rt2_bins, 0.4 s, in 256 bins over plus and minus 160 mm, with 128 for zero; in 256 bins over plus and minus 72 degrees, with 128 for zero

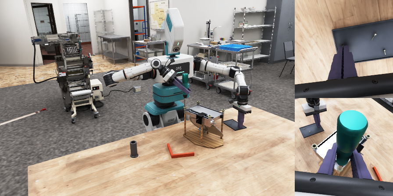R 436 -128 314, 55 54 -64, 71 -71 1, 31. L 541 239 17, 0 0 -100, -99 16 0, 2. Base. Camera 1533 -942 768, -85 41 -34, 45 89 -5

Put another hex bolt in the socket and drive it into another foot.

0 128 128 127 128 128 128 255 128 128 128 128 128 128 255 128 128 128
